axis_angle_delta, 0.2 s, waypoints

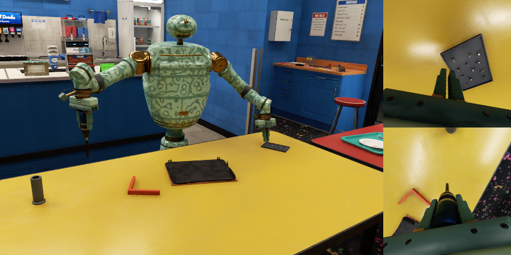R 502 -560 267, 0 0 -100, -76 -65 0, 36. L 351 446 54, 17 7 -98, 5 100 8, 6. Base. Camera 1794 -624 661, -88 36 -30, 37 93 3

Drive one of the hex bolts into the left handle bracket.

right position: 0.0 0.0 0.1; rotation: -0.43 -0.87 0.26 0.1; gripper: 0.0
left position: -0.4 1.1 -1.0; rotation: -0.13 -0.04 0.99 18.7; gripper: 0.8
